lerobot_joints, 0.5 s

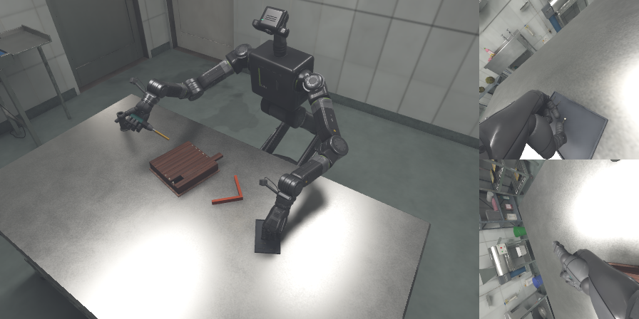R joints 71 21 -29 71 29 -63 158, 796 -209 241, 88 47 2, 26 -43 -86, 0, tips 65 95 80, 22 43 70, 5 42 71, -11 40 70, -29 46 72. L joints 62 49 -40 63 51 -60 15, 652 480 8, 0 0 -100, -98 -21 0, 0, tips 17 -36 107, 18 -58 108, 6 -43 74, -10 -40 66, -21 -39 60. Torso joints 190. Base. Camera 1242 891 1059, -53 -51 -68, -70 72 1
{"right_j1.pos": 71.5, "right_j2.pos": 20.7, "right_j3.pos": -28.7, "right_j4.pos": 71.2, "right_j5.pos": 28.6, "right_j6.pos": -63.0, "right_j7.pos": 157.6, "right_grip.pos": 0, "right_thumb_x.pos": 65.5, "right_thumb_y.pos": 94.8, "right_thumb_z.pos": 79.9, "right_index_x.pos": 22.3, "right_index_y.pos": 43.3, "right_index_z.pos": 70.5, "right_middle_x.pos": 4.9, "right_middle_y.pos": 42.3, "right_middle_z.pos": 70.6, "right_ring_x.pos": -11.2, "right_ring_y.pos": 39.9, "right_ring_z.pos": 69.7, "right_little_x.pos": -29.0, "right_little_y.pos": 46.1, "right_little_z.pos": 72.1, "left_j1.pos": 62.3, "left_j2.pos": 49.5, "left_j3.pos": -40.1, "left_j4.pos": 62.9, "left_j5.pos": 51.3, "left_j6.pos": -60.3, "left_j7.pos": 15.4, "left_grip.pos": 0, "left_thumb_x.pos": 17.3, "left_thumb_y.pos": -35.7, "left_thumb_z.pos": 106.5, "left_index_x.pos": 18.2, "left_index_y.pos": -58.3, "left_index_z.pos": 108.3, "left_middle_x.pos": 6.5, "left_middle_y.pos": -43.1, "left_middle_z.pos": 73.7, "left_ring_x.pos": -10.1, "left_ring_y.pos": -39.9, "left_ring_z.pos": 66.0, "left_little_x.pos": -21.3, "left_little_y.pos": -39.0, "left_little_z.pos": 59.6, "t1.pos": 189.6, "forward.pos": 0.0, "left.pos": 0.0, "turn_left.pos": 0.0}

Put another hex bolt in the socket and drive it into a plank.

{"right_j1.pos": 71.7, "right_j2.pos": 20.6, "right_j3.pos": -28.7, "right_j4.pos": 71.1, "right_j5.pos": 28.8, "right_j6.pos": -63.4, "right_j7.pos": 157.6, "right_grip.pos": 0, "right_thumb_x.pos": 64.3, "right_thumb_y.pos": 95.5, "right_thumb_z.pos": 80.0, "right_index_x.pos": 22.3, "right_index_y.pos": 44.7, "right_index_z.pos": 67.4, "right_middle_x.pos": 5.0, "right_middle_y.pos": 43.4, "right_middle_z.pos": 66.7, "right_ring_x.pos": -11.4, "right_ring_y.pos": 41.1, "right_ring_z.pos": 66.5, "right_little_x.pos": -29.1, "right_little_y.pos": 46.2, "right_little_z.pos": 71.0, "left_j1.pos": 61.7, "left_j2.pos": 49.1, "left_j3.pos": -40.2, "left_j4.pos": 62.1, "left_j5.pos": 51.0, "left_j6.pos": -59.4, "left_j7.pos": 15.4, "left_grip.pos": 0, "left_thumb_x.pos": 17.1, "left_thumb_y.pos": -36.0, "left_thumb_z.pos": 106.7, "left_index_x.pos": 18.0, "left_index_y.pos": -58.3, "left_index_z.pos": 108.3, "left_middle_x.pos": 6.4, "left_middle_y.pos": -43.3, "left_middle_z.pos": 73.5, "left_ring_x.pos": -10.2, "left_ring_y.pos": -40.0, "left_ring_z.pos": 65.6, "left_little_x.pos": -20.9, "left_little_y.pos": -39.1, "left_little_z.pos": 59.3, "t1.pos": 189.7, "forward.pos": 0.1, "left.pos": 0.0, "turn_left.pos": 0.0}
